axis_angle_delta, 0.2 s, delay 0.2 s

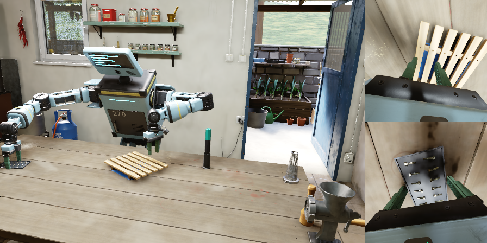R 587 -481 12, 0 0 -100, -97 -25 0, 102. L 391 289 101, 1 0 -100, 87 -48 0, 44. Base. Camera 1821 790 691, -94 -22 -26, -24 97 3

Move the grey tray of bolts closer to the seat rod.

right position: 0.0 0.0 0.2; rotation: 0.40 -0.91 -0.11 0.1; gripper: 8.6
left position: 0.0 0.0 0.0
